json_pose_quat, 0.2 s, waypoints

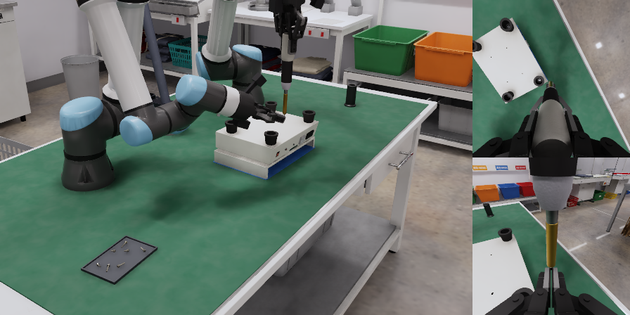R 510 -120 200, 46 79 -41, 87 -50 0, 2. L 524 -99 402, 0 0 -100, 86 -51 0, 34. Camera 1165 -1284 704, -51 75 -43, 83 56 1
{"right": {"position": [0.510, -0.120, 0.200], "rotation": [0.272, -0.725, -0.421, -0.472], "gripper": 0.002}, "left": {"position": [0.524, -0.099, 0.402], "rotation": [0.001, 0.868, 0.496, 0.000], "gripper": 0.034}}

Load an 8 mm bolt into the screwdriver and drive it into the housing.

{"right": {"position": [0.510, -0.120, 0.201], "rotation": [0.273, -0.724, -0.421, -0.474], "gripper": 0.000}, "left": {"position": [0.524, -0.098, 0.401], "rotation": [0.004, 0.754, 0.657, 0.001], "gripper": 0.025}}
